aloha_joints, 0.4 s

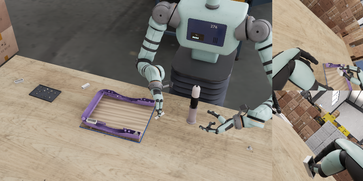R joints 20 16 -20 117 23 -60 31, 528 -85 144, 51 22 -83, 77 31 56, 0, tips 13 33 103, 14 44 105, 5 37 55. L joints 30 40 -19 92 121 -62 68, 511 117 171, -25 -97 -1, -84 21 50, 42, tips 13 -2 105, 13 -76 105, 5 -37 63. Torso joints 239. Base. Camera 1505 195 1132, -71 -28 -64, -38 93 1
[0.520, 0.696, -0.335, 1.602, 2.116, -1.080, 1.179, 0.52, 0.013, -0.002, 0.105, 0.013, -0.076, 0.105, 0.005, -0.037, 0.063, 0.345, 0.279, -0.346, 2.048, 0.403, -1.048, 0.532, 0.00, 0.013, 0.033, 0.103, 0.014, 0.044, 0.105, 0.005, 0.037, 0.055, 0.239, 0.000, 0.000, 0.000]

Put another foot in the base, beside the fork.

[0.521, 0.695, -0.335, 1.602, 2.117, -1.080, 1.178, 0.52, 0.013, -0.001, 0.105, 0.012, -0.076, 0.105, 0.005, -0.037, 0.062, 0.423, 0.228, -0.314, 1.987, 0.357, -1.372, 0.586, 0.00, 0.013, 0.036, 0.102, 0.015, 0.042, 0.103, 0.005, 0.037, 0.055, 0.239, 0.000, 0.000, 0.000]
